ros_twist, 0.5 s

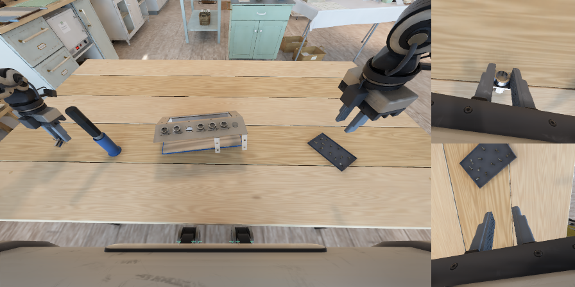R 370 -334 213, 3 -21 -98, -99 -13 0, 28. L 443 570 56, -16 2 -99, -17 -99 0, 24. Base. Head 0 55. Camera 112 0 488, 57 0 -82, 0 -100 0

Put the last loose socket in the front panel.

right_twist: {linear: {x: 0.000, y: 0.000, z: 0.000}, angular: {x: 0.00, y: 0.00, z: 0.00}}
right_gripper: {position: 0.028}
left_twist: {linear: {x: -0.009, y: -0.038, z: 0.002}, angular: {x: -0.45, y: -0.41, z: -0.30}}
left_gripper: {position: 0.000}
cmd_vel: {linear: {x: 0.000, y: 0.000}, angular: {z: 0.000}}
head: {pan: 0.00, tilt: 0.00}
